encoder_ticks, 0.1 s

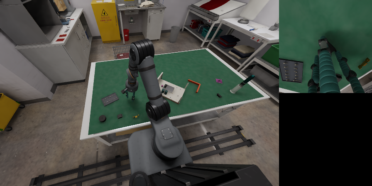R joints -3 -14 31 128 10 21 12, 505 120 46, 3 10 -100, -26 -96 -10, 56. Torso joints 699. Base. Camera 12 153 764, 58 -13 -80, -22 -98 0
2014,1892,2396,3509,2158,2289,2185,56,699,0,0,2048

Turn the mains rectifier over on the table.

2172,1747,2398,3539,2541,2263,1814,49,699,0,0,2048
